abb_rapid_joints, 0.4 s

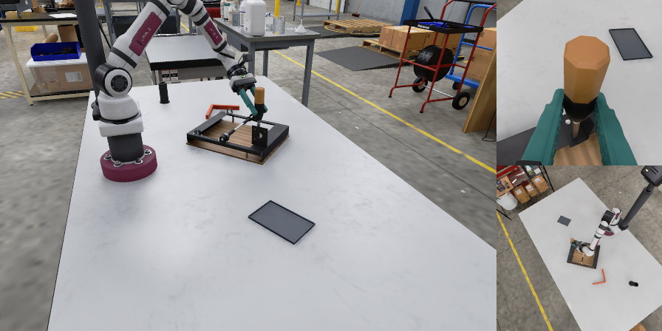R joints -22 38 104 -86 79 -63, 428 -42 166, 22 -80 -56, -96 -27 0, 30. Camera 53 -998 575, 29 81 -52, 94 -33 1
MoveAbsJ [-22.1,38.3,104.4,-85.8,79.2,-63.1], vmax, fine, tool0;
g_MoveTo 30.3;

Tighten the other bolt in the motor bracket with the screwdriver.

MoveAbsJ [-22.2,38.3,104.4,-85.9,79.3,-63.1], vmax, fine, tool0;
g_MoveTo 0.0;
